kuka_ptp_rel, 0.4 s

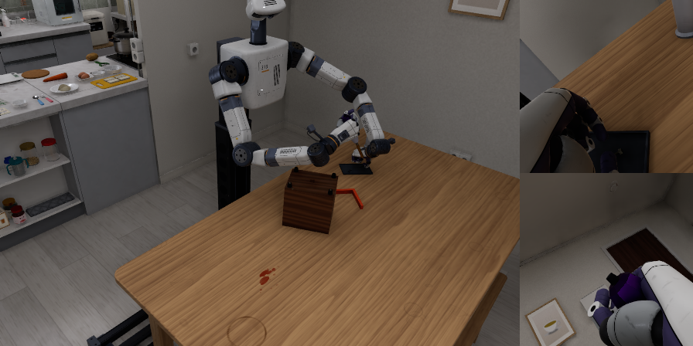R joints 31 9 -17 82 130 -57 -16, 558 1 414, -39 90 20, 81 23 54, 0, tips 35 65 102, 20 38 68, 5 36 68, -9 32 64, -21 30 62. L joints 65 27 -103 53 90 -102 -161, 480 320 16, -8 20 -98, 96 -23 -13, 4, tips 18 -33 106, 18 -61 108, 6 -44 74, -10 -40 66, -21 -39 59. Torso joints 761. Base. Camera 1313 -1340 1065, -57 62 -53, 73 69 2

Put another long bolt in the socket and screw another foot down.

R: PTP_REL {A1 0.02, A2 -0.01, A3 0.00, A4 -0.05, A5 0.01, A6 -0.02, A7 -0.02}
R: SET_thumb({thumb_x 0.2, thumb_y 1.0, thumb_z -0.4})
L: PTP_REL {A1 -1.39, A2 -1.57, A3 0.05, A4 -3.38, A5 -0.63, A6 0.98, A7 -1.57}
L: GRIP(4.7)
